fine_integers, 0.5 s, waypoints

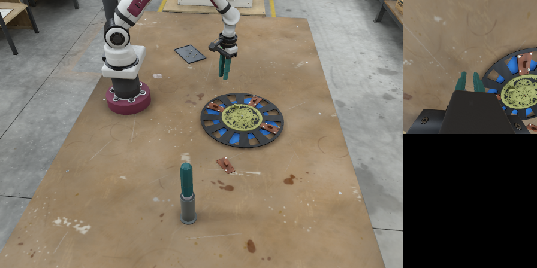R 364 127 825, -6 -1 -100, 70 -71 -3, 17. Camera 385 -996 1563, -7 72 -69, 100 10 0
36446,12651,82541,-28932,-11947,921,1675

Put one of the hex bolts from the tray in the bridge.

30999,21730,82415,-22143,-21278,1164,1375
